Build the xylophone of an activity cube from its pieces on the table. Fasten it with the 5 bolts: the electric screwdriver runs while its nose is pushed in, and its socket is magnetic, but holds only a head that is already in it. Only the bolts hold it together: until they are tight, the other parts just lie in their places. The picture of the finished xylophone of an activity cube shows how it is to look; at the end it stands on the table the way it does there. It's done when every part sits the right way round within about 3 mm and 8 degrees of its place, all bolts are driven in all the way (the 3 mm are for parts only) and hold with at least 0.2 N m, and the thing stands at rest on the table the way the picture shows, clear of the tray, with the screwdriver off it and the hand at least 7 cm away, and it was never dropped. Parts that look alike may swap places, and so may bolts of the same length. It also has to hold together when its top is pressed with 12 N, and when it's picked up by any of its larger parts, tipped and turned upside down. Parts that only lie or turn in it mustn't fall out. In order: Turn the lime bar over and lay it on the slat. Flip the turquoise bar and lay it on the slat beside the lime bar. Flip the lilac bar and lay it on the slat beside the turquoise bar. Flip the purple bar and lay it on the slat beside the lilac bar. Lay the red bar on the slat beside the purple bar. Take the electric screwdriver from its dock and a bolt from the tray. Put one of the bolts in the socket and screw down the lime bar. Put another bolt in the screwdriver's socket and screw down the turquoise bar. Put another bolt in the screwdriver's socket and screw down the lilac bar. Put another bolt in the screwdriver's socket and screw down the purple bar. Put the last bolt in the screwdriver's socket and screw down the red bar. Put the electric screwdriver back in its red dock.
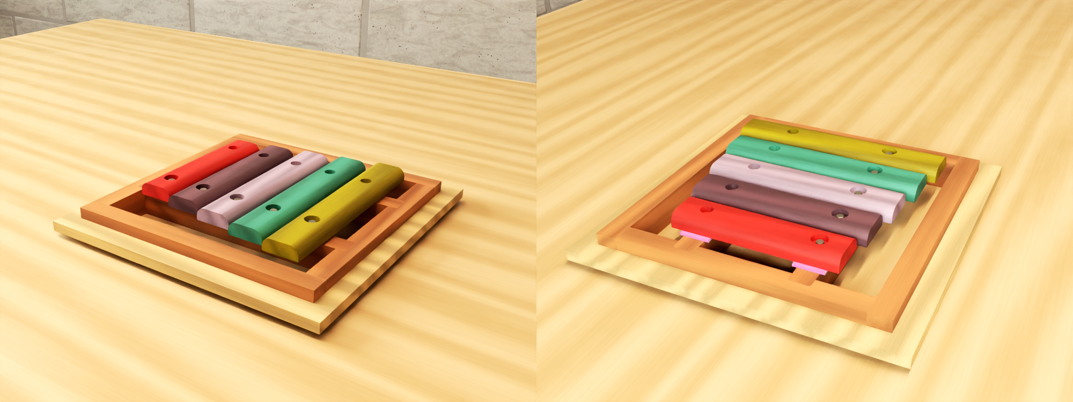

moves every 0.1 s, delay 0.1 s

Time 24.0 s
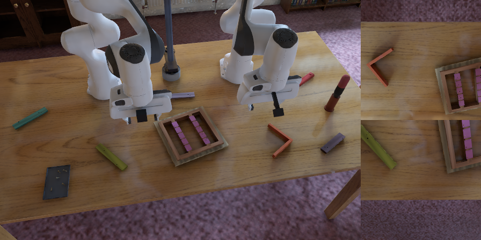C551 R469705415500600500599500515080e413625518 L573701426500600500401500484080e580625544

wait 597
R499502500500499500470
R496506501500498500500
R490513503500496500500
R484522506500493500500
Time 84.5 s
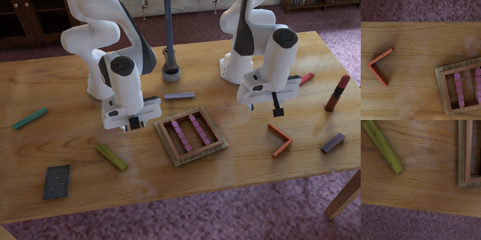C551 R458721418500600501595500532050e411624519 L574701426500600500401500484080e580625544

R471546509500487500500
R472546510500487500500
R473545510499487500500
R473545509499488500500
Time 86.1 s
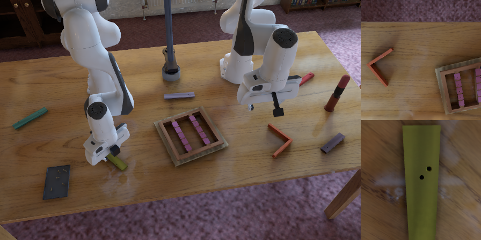C551 R428778428500600501567499574050e413635492 L573701426500600500401500484080e580625544

R500500500
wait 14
R500501500
R500506500500499500500
R501511501
R501514501
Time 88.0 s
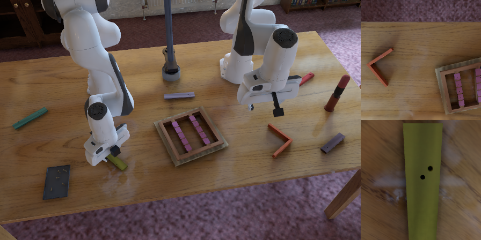C551 R428779428500600501567499574050e413636491 L573701426500600500401500484080e580625544

R501512500
R500511501
R500508500
R500507500
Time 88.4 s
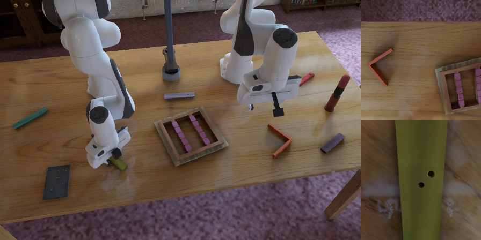C551 R428784428500600501567499574050e414639487 L573701426500600500401500484080e580625544

R501506500
hold
R500501500
hold
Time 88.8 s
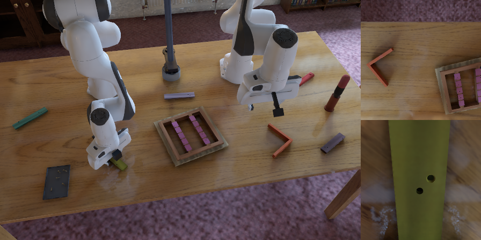C551 R428786428500600501567499574050e415641485 L573701426500600500401500484080e580625544

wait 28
R500500500500500500478 L500500500500500500470
L496501501500498502500
L490502501499496504500
R500500500500500500493 L480504503499491509500
